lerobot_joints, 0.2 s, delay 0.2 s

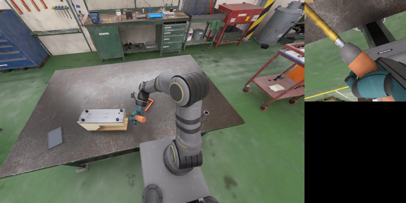R joints 3 23 22 116 32 86 80, 264 222 1028, -56 82 -8, -45 -39 -80, 0, tips 30 55 85, 17 30 60, 5 29 59. Torso joints 586. Base. Camera 12 145 1549, 58 -12 -81, -20 -98 0
{"j1.pos": 3.4, "j2.pos": 22.6, "j3.pos": 21.8, "j4.pos": 115.7, "j5.pos": 32.3, "j6.pos": 85.9, "j7.pos": 79.8, "grip.pos": 0, "thumb_x.pos": 30.3, "thumb_y.pos": 54.9, "thumb_z.pos": 85.3, "index_x.pos": 16.5, "index_y.pos": 29.9, "index_z.pos": 59.7, "middle_x.pos": 4.5, "middle_y.pos": 29.1, "middle_z.pos": 58.8, "t1.pos": 585.8, "forward.pos": 0.0, "left.pos": 0.0, "turn_left.pos": 0.0}

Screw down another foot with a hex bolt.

{"j1.pos": 2.4, "j2.pos": 22.7, "j3.pos": 21.2, "j4.pos": 113.5, "j5.pos": 42.8, "j6.pos": 88.2, "j7.pos": 97.4, "grip.pos": 0, "thumb_x.pos": 28.9, "thumb_y.pos": 58.0, "thumb_z.pos": 83.5, "index_x.pos": 17.6, "index_y.pos": 38.8, "index_z.pos": 46.6, "middle_x.pos": 4.9, "middle_y.pos": 39.1, "middle_z.pos": 46.8, "t1.pos": 585.9, "forward.pos": 0.0, "left.pos": 0.0, "turn_left.pos": 0.0}
